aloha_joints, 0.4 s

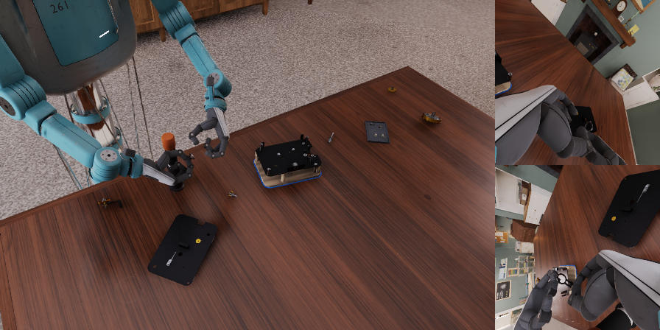R joints 14 -1 -9 57 82 -41 40, 491 -7 929, 21 97 12, 65 -4 -76, 0, tips 18 39 106, 19 51 108, 6 45 63. L joints 27 13 -35 61 84 -35 34, 512 9 957, -6 -97 -23, -88 -5 47, 16, tips 17 -25 107, 17 -69 108, 6 -43 74. Torso joints 485. Base. Camera 1089 -525 1698, -42 55 -72, 79 61 0
[0.464, 0.223, -0.617, 1.071, 1.469, -0.604, 0.590, 0.17, 0.017, -0.025, 0.107, 0.017, -0.069, 0.108, 0.006, -0.043, 0.074, 0.248, -0.026, -0.163, 0.999, 1.426, -0.715, 0.692, 0.00, 0.018, 0.039, 0.106, 0.019, 0.051, 0.108, 0.006, 0.045, 0.063, 0.485, 0.000, 0.000, 0.000]

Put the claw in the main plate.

[0.447, 0.171, -0.625, 1.052, 1.439, -0.538, 0.586, 0.17, 0.017, -0.024, 0.106, 0.017, -0.069, 0.108, 0.006, -0.043, 0.074, 0.248, -0.025, -0.163, 0.999, 1.426, -0.715, 0.692, 0.00, 0.019, 0.047, 0.102, 0.020, 0.045, 0.105, 0.006, 0.045, 0.063, 0.485, 0.000, 0.000, 0.000]
